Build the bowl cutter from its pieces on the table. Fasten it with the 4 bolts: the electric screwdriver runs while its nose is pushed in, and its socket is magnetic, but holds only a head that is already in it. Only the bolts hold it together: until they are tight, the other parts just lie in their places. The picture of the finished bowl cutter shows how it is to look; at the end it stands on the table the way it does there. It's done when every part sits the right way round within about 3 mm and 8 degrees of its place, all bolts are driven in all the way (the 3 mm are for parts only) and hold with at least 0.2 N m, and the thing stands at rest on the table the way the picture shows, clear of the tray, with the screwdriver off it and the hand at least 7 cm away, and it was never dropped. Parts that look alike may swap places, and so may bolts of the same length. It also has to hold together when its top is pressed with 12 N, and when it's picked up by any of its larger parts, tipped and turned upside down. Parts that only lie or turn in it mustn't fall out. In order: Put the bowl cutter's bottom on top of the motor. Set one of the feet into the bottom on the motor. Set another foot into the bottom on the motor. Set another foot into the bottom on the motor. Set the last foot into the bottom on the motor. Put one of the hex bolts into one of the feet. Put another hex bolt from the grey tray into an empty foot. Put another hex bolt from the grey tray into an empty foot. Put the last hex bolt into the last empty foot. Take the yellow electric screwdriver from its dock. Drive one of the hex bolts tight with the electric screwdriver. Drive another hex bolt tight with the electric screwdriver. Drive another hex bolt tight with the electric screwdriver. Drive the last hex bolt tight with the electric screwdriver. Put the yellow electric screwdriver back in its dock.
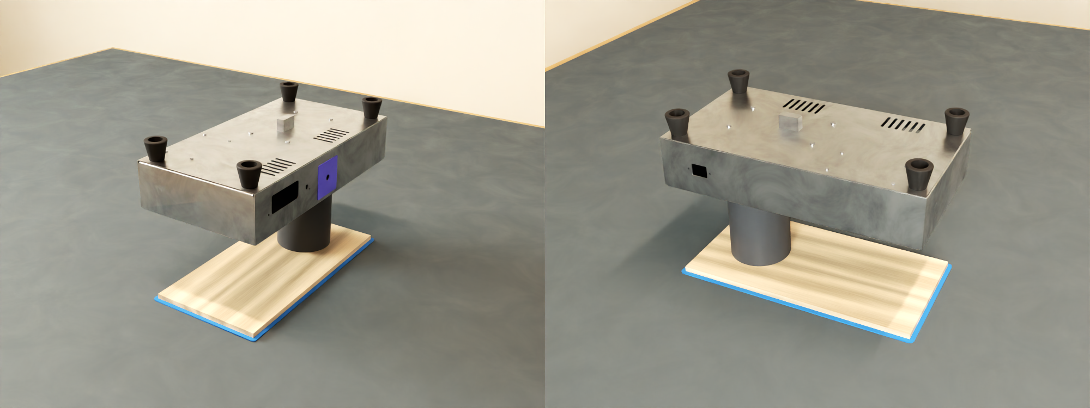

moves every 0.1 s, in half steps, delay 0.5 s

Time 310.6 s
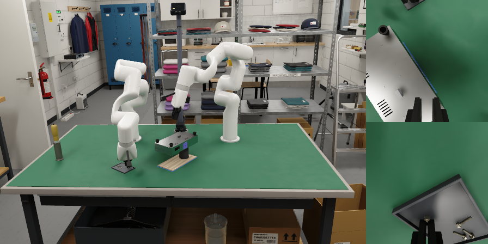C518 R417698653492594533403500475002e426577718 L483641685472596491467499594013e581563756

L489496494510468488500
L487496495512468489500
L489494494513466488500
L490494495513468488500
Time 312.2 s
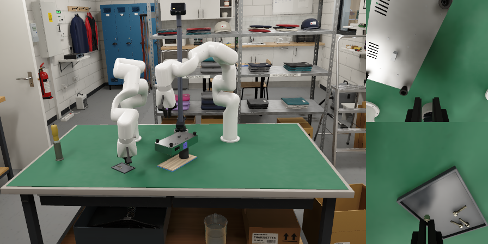C518 R417693653492595531404501472002e424574722 L474637680504598522403499522013e555565731

R508450512479472486500 L486498497518466502500
R508450514479474484500 L485498492518466505500
R509454519481474482500 L485500492517468506500
R512456525481474482500 L483500494517466506500
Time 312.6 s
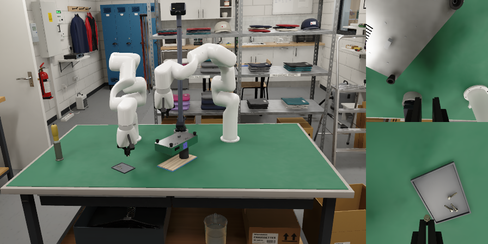C518 R418680653494599514411501455002e415566737 L471637679498594534400499497013e552567726

R516458526482474481500 L485498495515466508500
R516462529482474481500 L485500495515468508500
R519466532485474481500e440522561 L485500492514468509500
R523468533487474480500 L485500492515466510500
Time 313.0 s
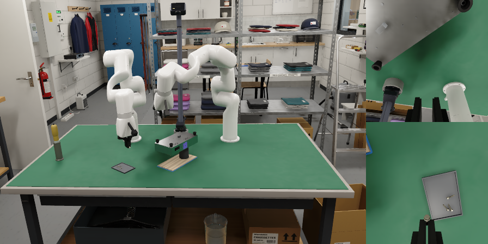C518 R420669656503600497421501438002e404562752 L467636678487589544404500472013e551568723

R527470535487472477500 L483498494514466512500
R530476535488472478500 L485500495512468513500
R534476534490474477500 L485502495512468513500
R540480528491474476500 L485502492509466513500
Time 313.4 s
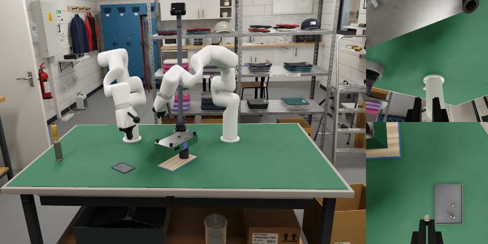C518 R423660662519597485436501423002e392564768 L464636676471582549414500449013e553568723

R546484523492474477500 L486504494509466513500
R548488513495480483500 L485502495509466516500
R541494503496488490500 L483504494509466516500
R531498498497494494500 L480506496508468514500
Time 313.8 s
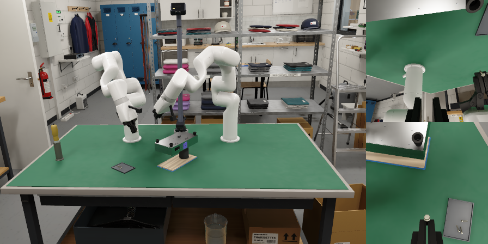C518 R428654669538591481453501412002e379571780 L460636675452574548429500429013e556566726

R524500497 L479510495505470514500
R514500495 L480516496504474513500
R509500498 L482518498502482509500
L487520501501490504500
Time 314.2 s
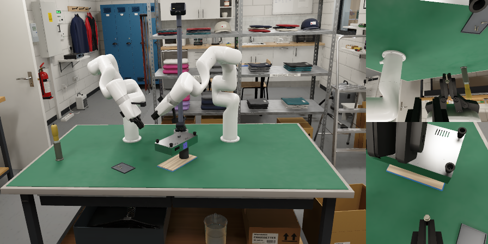C518 R438650674554582484470502405002e370576781 L457636673434565538449500414013e559565730

R503500500 L491518502
L494514503
L494506503
hold
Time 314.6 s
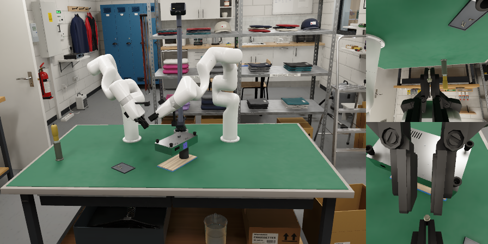C518 R443650674557581485473502404002e369575777 L453638672421555525470500405013e560564734

hold
hold
hold
L500500500
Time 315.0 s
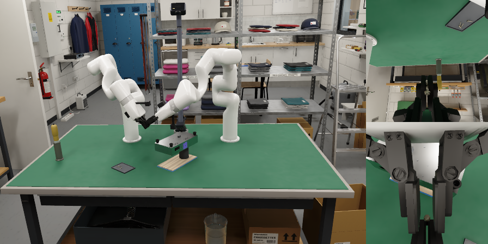C518 R444650674557581485472502404002e369575777 L451642672419554522474500403013e559564733

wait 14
L499504501
L497508500
L497510503
L497506500
hold
L500502500
L500500500500500500487
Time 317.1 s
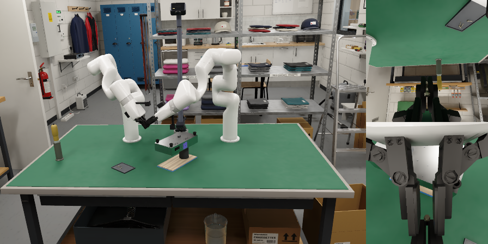C518 R444650674557581485472501404002e369575777 L450643672418554522474500403013e559564732

hold
hold
hold
hold
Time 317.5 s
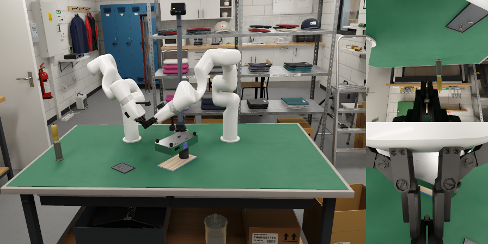C518 R444650674557581485472501404002e369575777 L450644672419554522474500403013e558564732

hold
hold
hold
hold
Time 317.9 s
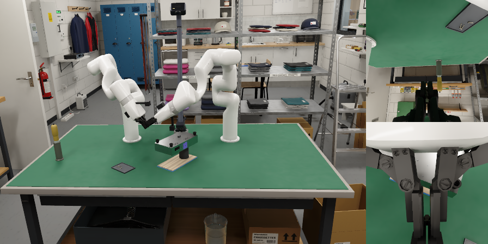C518 R444650674557581485473502404002e369575777 L450644672419554522474500403007e558565731

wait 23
R500500500500500500514
R500500500500500500505
hold
hold
R494498503 L503494500
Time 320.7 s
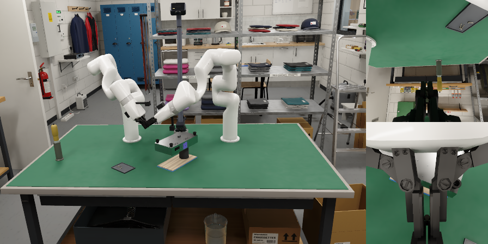C518 R444650674557581485472501404002e369575777 L450644672419554522474500403006e558565731

R484494504 L506486497
R467488503501500501500 L517474495499500499500
R448486499501500507500 L534460496497500494500
R430492492504500516503 L554450496496500490500
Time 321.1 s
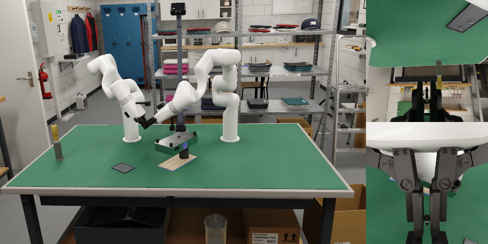C518 R444650674557581485472501404011e369575777 L450644672419554522474500403006e558565732

R423506479507500526500 L576456500496500484500
R420520470511500533500 L595470505496500481500
R426530465511500536500 L599484512495502480500
R431540461511500536500 L604500515494502479500
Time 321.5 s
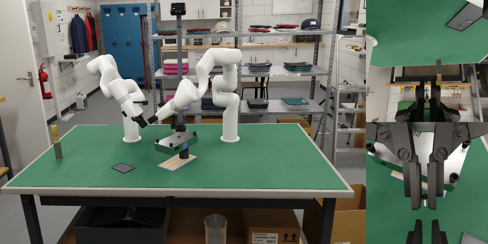C518 R439648674556582485472502404011e369576780 L452640672419555522474500403006e560564733

R436548461511500536500 L603510517494502479500e540506553
R442556464510500534500 L600520517497500479500
R450564467509500536500 L597530517497500479500
R457572471510500537500 L596540515494502479500
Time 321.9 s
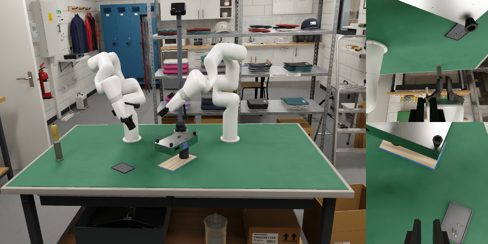C518 R422650669539592490472501404014e375572779 L470632673426564519475499403006e569562745

R467578476509500536500 L586552513494502479500
R472580482507500534500 L566560512496500481500
R481586488509500536500 L544558509498500486500
R486582491509498533500 L524550505
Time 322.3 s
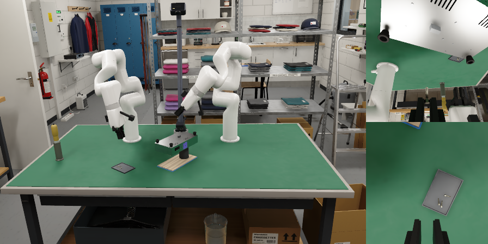C518 R408661661514599498472502404014e388564764 L492634676436575516475499403006e577563757

R490572495507498526500e577528436 L510538502
R493558495504500519500 L503526500499500499500
R497542497 L500516500
R499530499498500504500 L500510500
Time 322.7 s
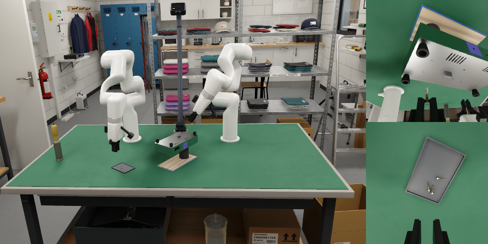C518 R401678656488599505471501404014e406563747 L508646679447584513474499403006e580565766

R499522501
R503512500
hold
R500502500
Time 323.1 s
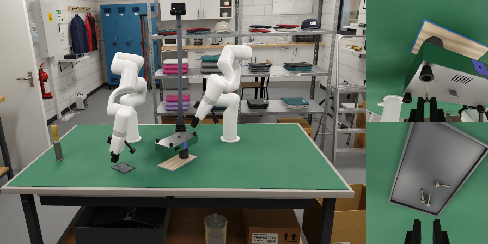C518 R399692655471595510472501404014e422568733 L510653680449585513474499403006e579565765

hold
hold
hold
hold
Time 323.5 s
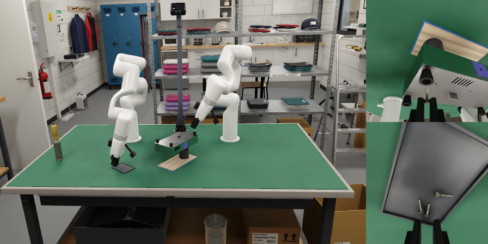C518 R399696655470595509472500404014e425570730 L511654680449585513474499403006e579564764

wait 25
R500504500
R501506499
R501508501
R500506500
R499506501
R500504497
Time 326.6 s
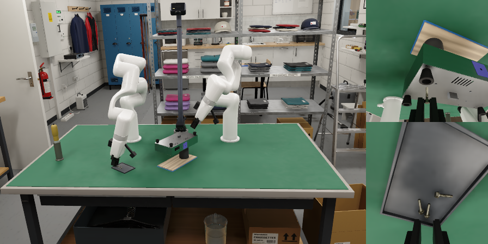C518 R399696655470595509472500404014e425570730 L511654680449585513474499403006e579564764

hold
R500502500
R500502500500502500486
hold
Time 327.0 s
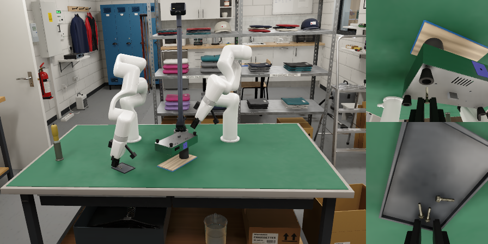C518 R399698655470595509472500404014e426571729 L511654680449585513474499403006e579564764

hold
hold
hold
R501496501
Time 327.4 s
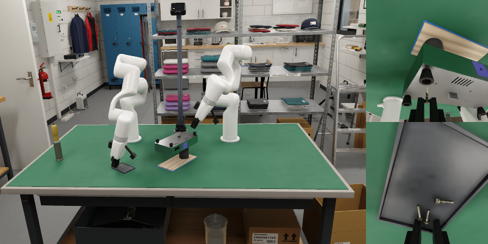C518 R399698655471595509472500404014e426571728 L511654680449585513474499403006e579564764

R500502503
hold
hold
hold
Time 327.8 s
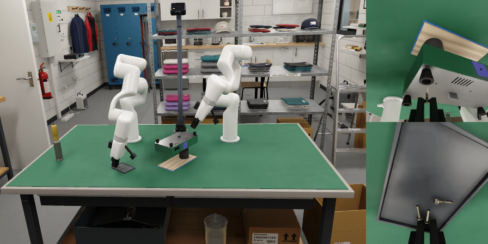C518 R399698655471595509471500404006e426571728 L511654680449585513474499403006e579564764

hold
hold
hold
hold
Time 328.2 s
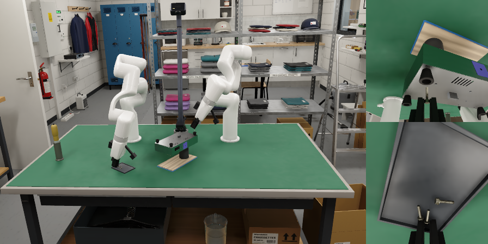C518 R399698655471595509471500404006e426571728 L511654680449585513474499403006e579564764

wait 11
L500502500
hold
L500504500
L500506500
hold
L500504500
L500504500
L500506500
L500504500
